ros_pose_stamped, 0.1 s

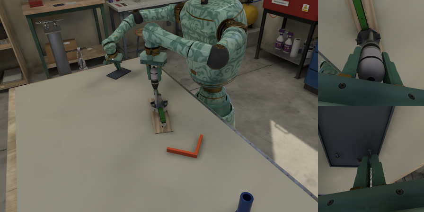R 501 -424 27, -26 -26 -93, 72 -70 -1, 5. L 502 197 234, 0 -1 -100, 69 -73 0, 36. Base. Camera 908 1126 779, -34 -75 -57, -90 44 -5
right_pose: {position: {x: 0.5014, y: -0.4240, z: 0.0275}, orientation: {x: 0.905, y: 0.383, z: -0.174, w: 0.070}}
right_gripper: {position: 0.0052}
left_pose: {position: {x: 0.5021, y: 0.1967, z: 0.2342}, orientation: {x: 0.929, y: 0.371, z: -0.003, w: 0.003}}
left_gripper: {position: 0.0361}
base: {forward: 0.0000, left: 0.0000, turn_left: 0.000}

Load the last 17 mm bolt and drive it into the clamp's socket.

right_pose: {position: {x: 0.5013, y: -0.4242, z: 0.0277}, orientation: {x: 0.905, y: 0.383, z: -0.174, w: 0.070}}
right_gripper: {position: 0.0076}
left_pose: {position: {x: 0.5017, y: 0.1966, z: 0.2342}, orientation: {x: 0.929, y: 0.371, z: -0.002, w: 0.003}}
left_gripper: {position: 0.0009}
base: {forward: 0.0000, left: -0.0001, turn_left: 0.000}
